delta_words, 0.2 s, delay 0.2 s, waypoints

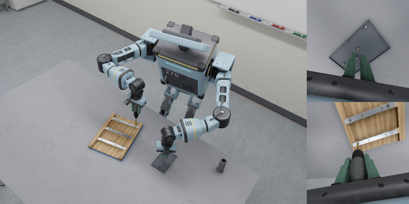R -20 1271 1211, 1 100 1, -88 0 47, 31. L 163 1404 974, 0 100 0, 100 0 0, 12. Base. Camera 2212, 5 70 71, 100 -7 0

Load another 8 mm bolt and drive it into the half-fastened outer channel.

R down 1 away 1 ccw 1 close 31 L away 1 tipaway 0 B500500500
